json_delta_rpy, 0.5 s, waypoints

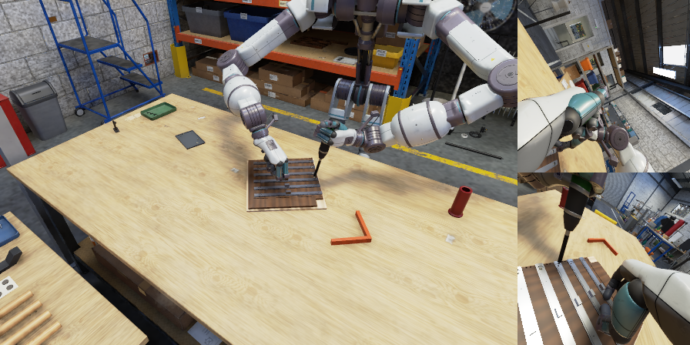R 677 -120 60, 0 1 -100, 49 87 1, 1, tips 24 43 133, 27 74 135, 8 54 93. L 562 -33 258, 0 -97 23, -100 -1 -4, 0, tips 71 -123 96, 31 -47 87, 7 -44 81. Base. Camera 1591 313 844, -70 -39 -60, -47 88 -3

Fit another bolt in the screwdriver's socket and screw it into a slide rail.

{"right": {"position": {"x": -0.2, "y": 0.0, "z": 0.2}, "thumb": {"thumb_x": 0.1, "thumb_y": 0.1, "thumb_z": 0.0}, "index": {"index_x": 0.0, "index_y": -0.1, "index_z": -0.1}, "middle": {"middle_x": -0.1, "middle_y": 0.1, "middle_z": 0.2}}, "left": {"position": {"x": 3.6, "y": -1.2, "z": -0.2}, "rotation": {"roll": 0.8, "pitch": 0.7, "yaw": 0.0}, "thumb": {"thumb_x": 0.0, "thumb_y": 0.0, "thumb_z": -0.1}, "index": {"index_x": 0.0, "index_y": -0.8, "index_z": -3.1}, "middle": {"middle_x": 0.2, "middle_y": -2.5, "middle_z": -3.0}}, "base": {"forward": -0.1, "left": 0.0, "turn_left": 0.0}}
